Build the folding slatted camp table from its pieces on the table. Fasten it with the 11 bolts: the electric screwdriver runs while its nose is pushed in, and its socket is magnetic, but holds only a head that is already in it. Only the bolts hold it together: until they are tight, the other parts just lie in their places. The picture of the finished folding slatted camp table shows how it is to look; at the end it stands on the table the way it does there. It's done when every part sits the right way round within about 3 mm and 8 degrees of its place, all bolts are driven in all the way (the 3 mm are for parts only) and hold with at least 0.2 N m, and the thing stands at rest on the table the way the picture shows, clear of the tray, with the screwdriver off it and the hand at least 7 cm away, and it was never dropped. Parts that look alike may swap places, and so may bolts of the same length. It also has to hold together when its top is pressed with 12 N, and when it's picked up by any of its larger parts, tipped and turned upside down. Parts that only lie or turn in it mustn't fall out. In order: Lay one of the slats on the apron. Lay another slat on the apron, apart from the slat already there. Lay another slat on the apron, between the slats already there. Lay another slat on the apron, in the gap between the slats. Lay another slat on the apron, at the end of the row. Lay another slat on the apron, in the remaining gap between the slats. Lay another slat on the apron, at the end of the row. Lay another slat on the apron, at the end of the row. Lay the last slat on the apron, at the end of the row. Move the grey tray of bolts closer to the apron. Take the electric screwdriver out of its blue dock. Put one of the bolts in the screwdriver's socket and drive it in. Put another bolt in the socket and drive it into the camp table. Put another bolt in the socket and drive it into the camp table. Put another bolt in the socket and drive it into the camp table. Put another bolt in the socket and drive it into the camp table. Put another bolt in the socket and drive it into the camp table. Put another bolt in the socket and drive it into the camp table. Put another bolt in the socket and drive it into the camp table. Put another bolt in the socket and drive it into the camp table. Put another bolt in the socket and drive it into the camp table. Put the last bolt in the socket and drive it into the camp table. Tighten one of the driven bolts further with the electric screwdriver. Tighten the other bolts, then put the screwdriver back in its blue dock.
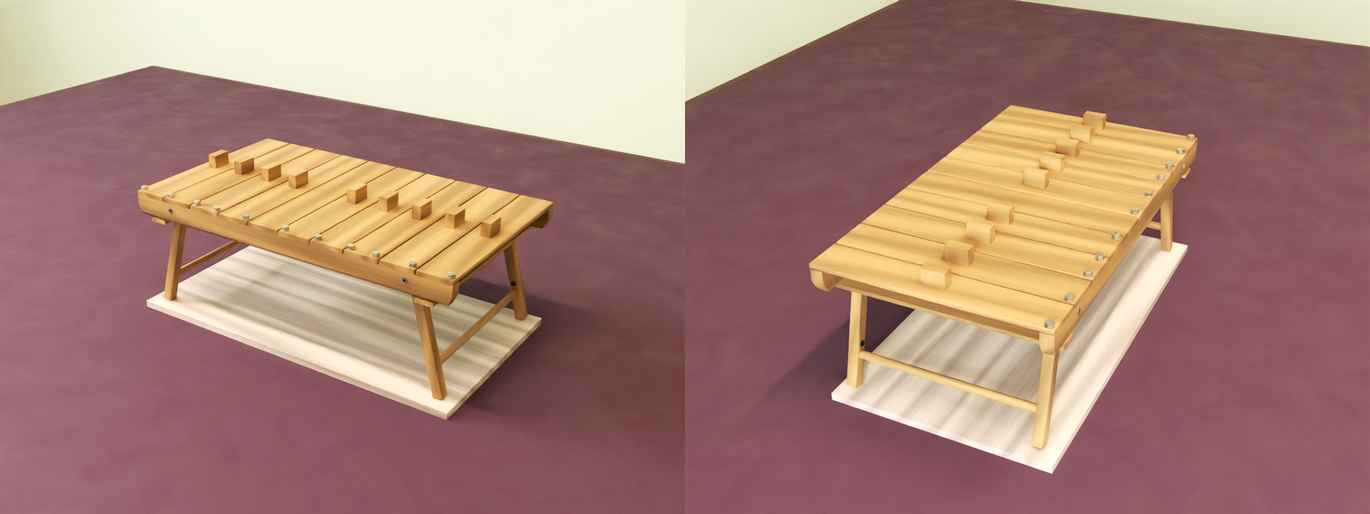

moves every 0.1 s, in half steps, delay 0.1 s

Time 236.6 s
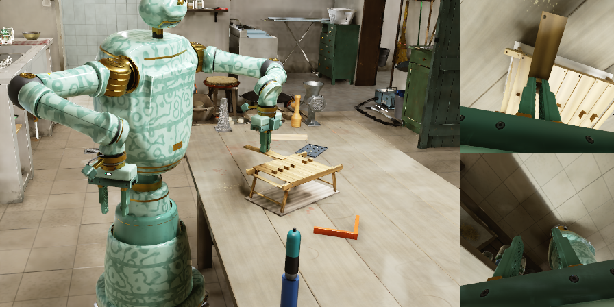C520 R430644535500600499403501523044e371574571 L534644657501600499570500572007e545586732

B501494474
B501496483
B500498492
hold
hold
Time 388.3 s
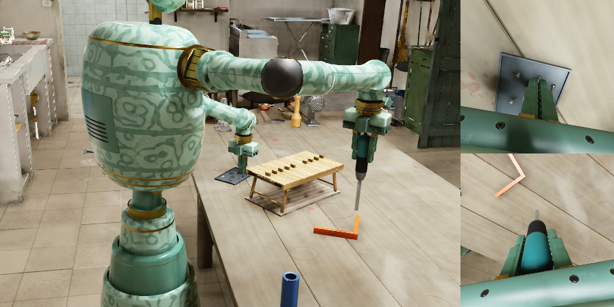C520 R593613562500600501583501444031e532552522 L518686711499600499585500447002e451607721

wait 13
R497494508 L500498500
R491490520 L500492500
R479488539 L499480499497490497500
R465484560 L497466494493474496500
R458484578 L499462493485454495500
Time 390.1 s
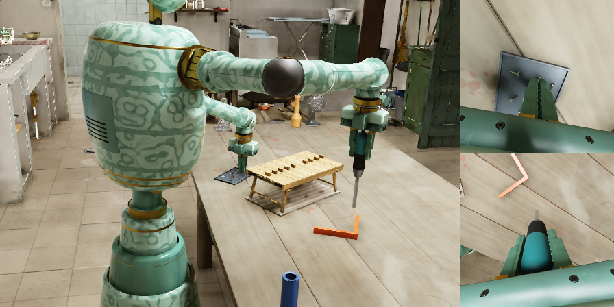C520 R591612566500600501583500444031e533552522 L518684711500600498586499450002e450606723

R456490588 L503464492476434495500
R459492591 L505472490472420496500
R459490591 L505476487469412499500
R455492592 L506480486465410503500
R453496590 L507482488460410507500
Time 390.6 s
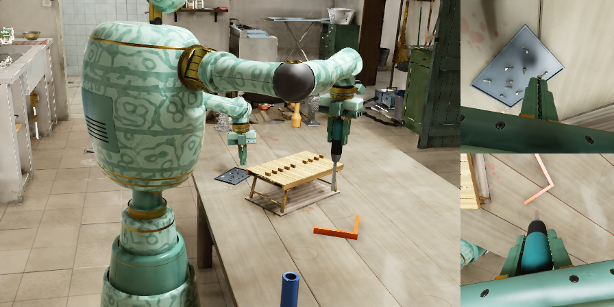C520 R579609588500600500583500444031e540555527 L519675708511598481599491511002e443606728

R453496593 L507484488459414511500
R453494599 L506484486456414514500
R452494597e556532571 L506484486454418518500
R450496593 L503486486451420524500
R453498590 L503486486448422527500
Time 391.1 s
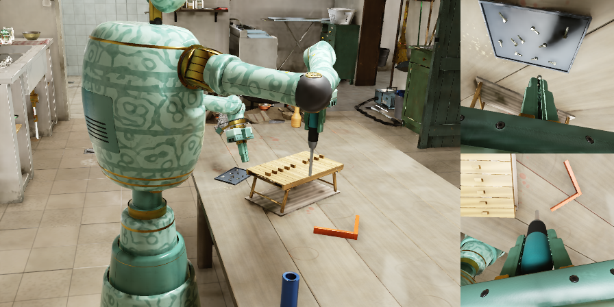C520 R566609614500600501583500444031e554564543 L521671704526587459559519578002e436609730

R455502589 L505488487448426529500
R453502593 L505488487445428535500
R456500596 L503488489442432538500e489506502
R457500595 L503486489442436541500
R455500592 L505484487439440543500
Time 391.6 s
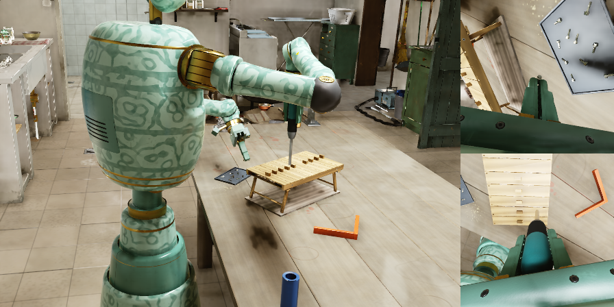C520 R554609638500600500583500444031e564571569 L523667700538571440489567573002e432611729

R453502590e509502601 L503486486438444547500
R453502590 L503488486436448549500
R450504590 L503488486435452550500
R449504589e488492596 L505488487433456554500
R452504589 L506488486432460556500
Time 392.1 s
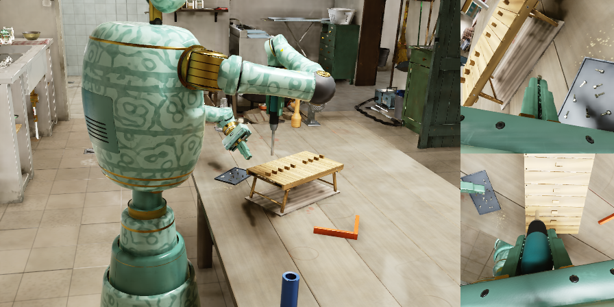C520 R541610663500600500583500444031e565573597 L525664697547549426433574506002e431614728

R455504592503500500500 L506488486432464559500e509520472
R456506588 L508488485434472556500e510530461
R459508576 L508490485440478550500e513530455
R470508558 L505492485453484538500e510524461
R480508538 L500494486469490526500
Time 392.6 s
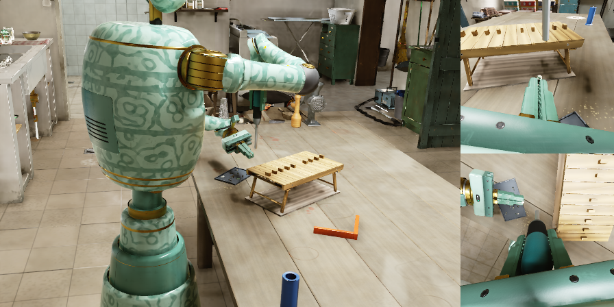C520 R528613686500600500583500444031e558572622 L527661694552525418414518451002e434619720

R491506517 L500498492485496514500e502510484
R497502506
hold
hold
L497498500
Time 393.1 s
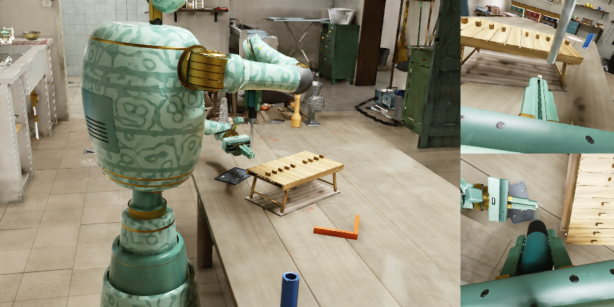C520 R525614692500600501583500444031e555573627 L527660692553519417416499446002e435622716

hold
hold
hold
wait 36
R501502501
R503508503
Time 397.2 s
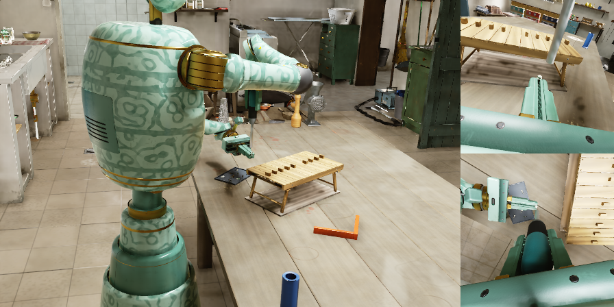C520 R525614692500600501583501444031e555573626 L527660692553519417416500446002e435622716

R504512504e499500501
R503514506
R501514504e500496500
R501512501
R500506500
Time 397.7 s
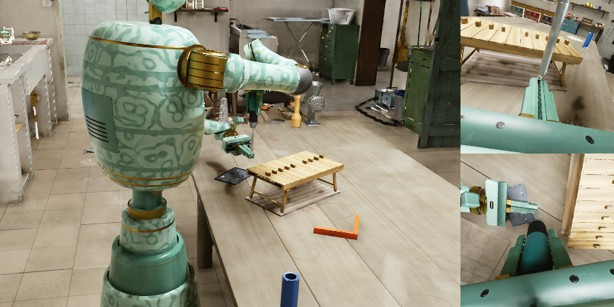C520 R526619693500600501583500444031e555573627 L527660692553519417416500446002e435622716

R499504499
R499502499500486500500
R501502499500470500500
R501502501500446500500
R497500503500428500500
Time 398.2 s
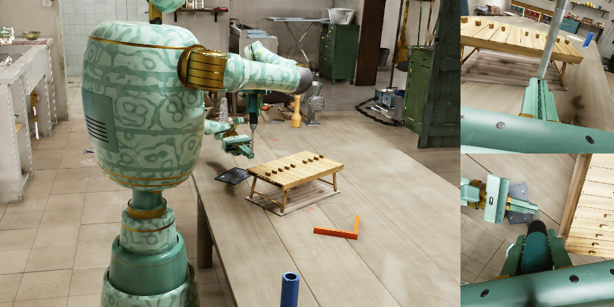C520 R526620693500600501591501458031e555573626 L527660692553519417416500446002e435621716

R496500501501418499500
R494502497501416499500
R497502494500416500500
R500502494500416500500
R503502497499416501500
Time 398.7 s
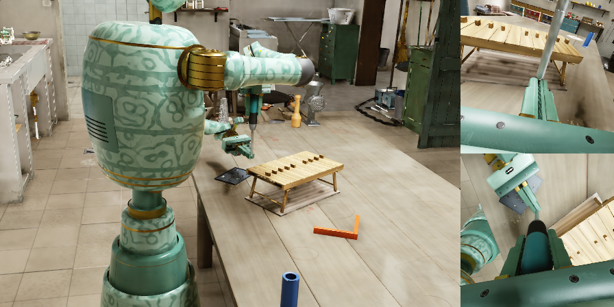C520 R526620693500600502595500533031e556567626 L527660692553519417416500446002e435621716

R506502500499422501500
R503502503499464499500
R500504503499510499500e497512506
R499504501499550499500
R496504498500574500500
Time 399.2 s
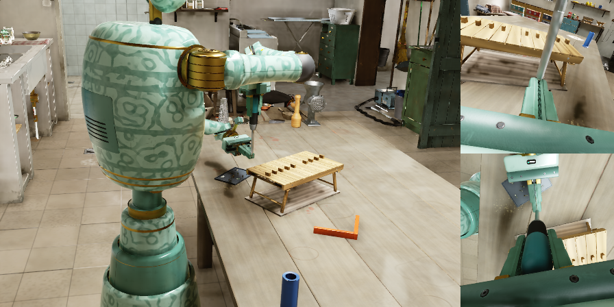C520 R526621693499600500580501560031e556564627 L527660692553519417416500446002e435622716

R497502497501584499500
R497504497500588500500
R500504497500586500500
R501502499500584500500
R501502499500572500500
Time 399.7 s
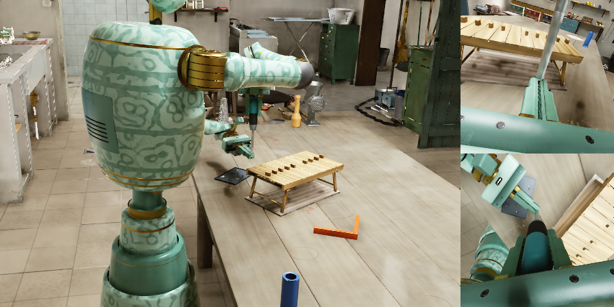C520 R526621693500600502599500489031e555569626 L527660692553519417416500446002e435622716

R500502500500556500500e496522501
R499502499499512499500
R500502497500474500500
R500500497500472500500
hold
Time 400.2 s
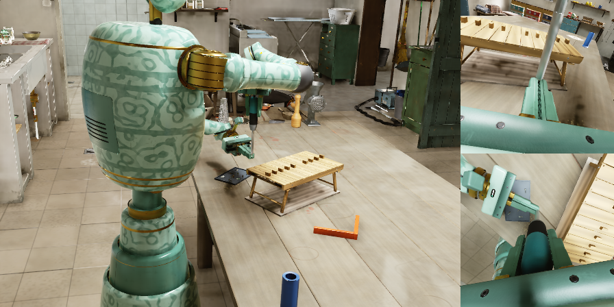C520 R526621693500600502596501473031e555571626 L527660692553519417416500446002e435622716

hold
hold
hold
hold
hold
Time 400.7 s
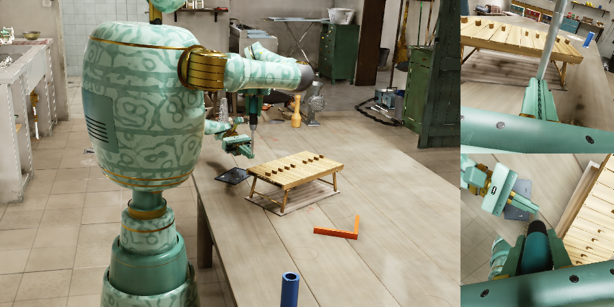C520 R526621693500600502597501476031e555571626 L527660692553519417416500446002e435622716

hold
hold
R500500497499510499500
R500496497499530499500
R500494497500540500500
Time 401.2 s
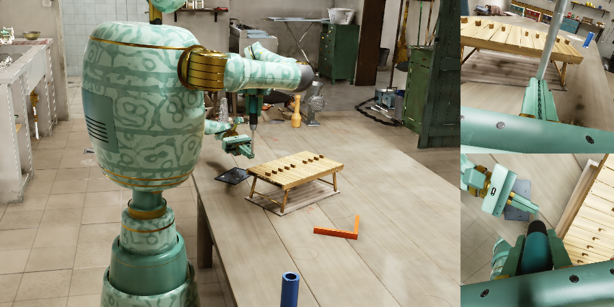C520 R526620693500600502596500471031e555571626 L527660692553519417416500446002e435622716

R500496500500526500500
R497498500497496500500
R497500500499456499500
R497500497499428499500
R502498496500418500500
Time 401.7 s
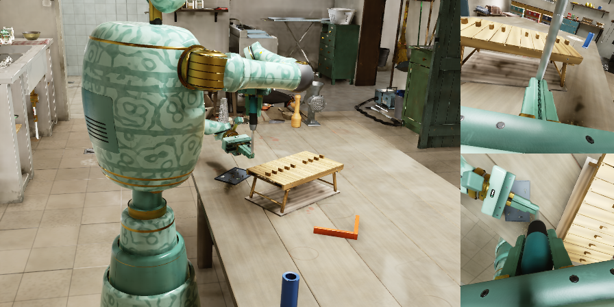C520 R526621693500600502597500477031e555571626 L527660692553519417416500446002e435622716

R504498496499416501500e503484497
R504500502497416500500
R501500504499416499500
R497498503500416497500
R496498501500434497500 L499496499
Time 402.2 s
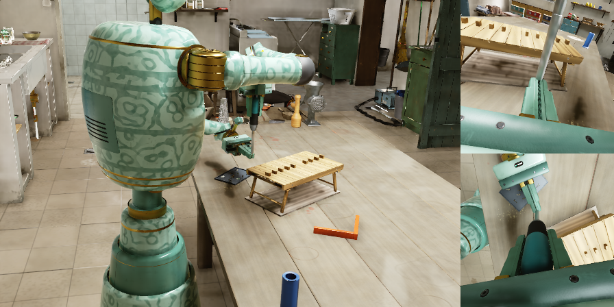C520 R526621693498600501586501552031e556566626 L527660692553519417416500446002e435622716

R494500500501480499500
R496500498501528499500
R499500496500560500500
R502502496501578501500e500528494
R500502497501584501500
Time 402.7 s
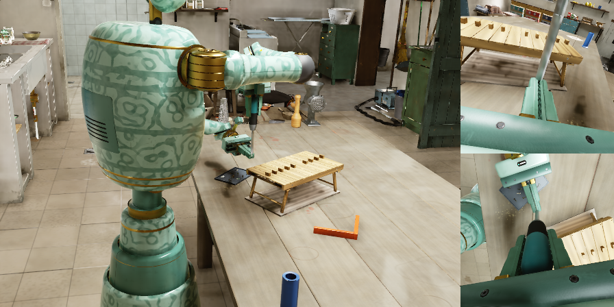C520 R526621693499600501590500543031e556565627 L527660692553519417416500446002e435622716

R500502500500586500500
R499502501500586500500
R497500500500578500500
R497500500500564500500
R499502499500536500500
